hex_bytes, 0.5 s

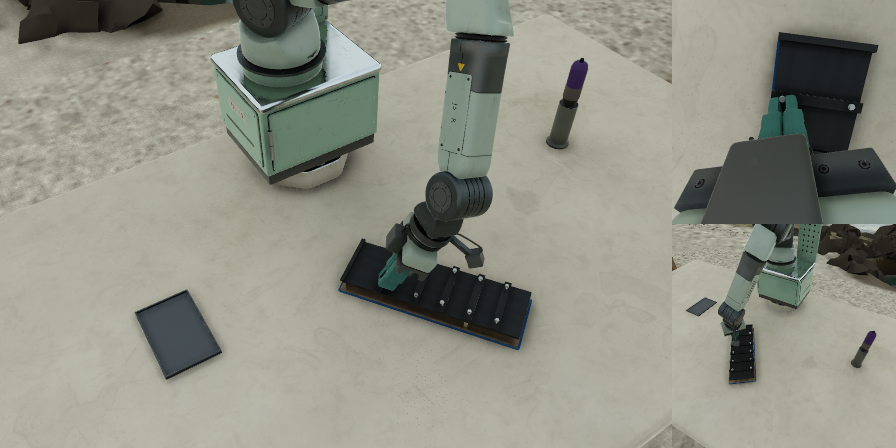R 82 850 692, -41 91 4, 9 -1 100, 6. Camera 898, -1 72 69, 100 1 0

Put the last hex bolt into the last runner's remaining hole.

7EA7FE82B800800800FFF
